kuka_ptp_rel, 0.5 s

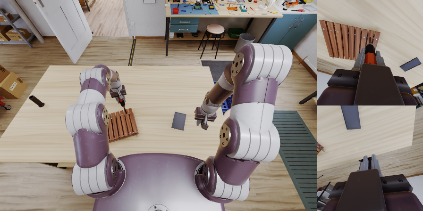R joints 7 24 16 126 1 14 -2, 351 -221 1054, -1 1 -100, -11 -99 -1, 12. L joints 10 54 28 55 0 43 10, 554 273 972, -1 0 -100, 34 -94 0, 31. Torso joints 867. Base. Camera 13 1 1731, 55 1 -83, 2 -100 0

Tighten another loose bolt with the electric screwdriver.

L: PTP_REL {A1 -0.07, A2 0.45, A3 -0.10, A4 -0.32, A5 0.00, A6 -0.01, A7 0.07}
L: GRIP(0.0)
